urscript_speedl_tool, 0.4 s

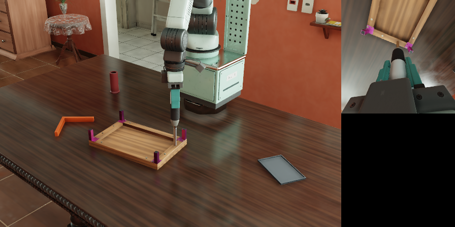R 13 613 1286, 1 100 1, -3 0 100, 32. Camera 815, 0 46 89, 100 0 0

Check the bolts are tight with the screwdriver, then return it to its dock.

speedl(in_tool([0.000, 0.000, 0.006, 0.00, 0.00, 0.00]), a=5)
rq_move(255)
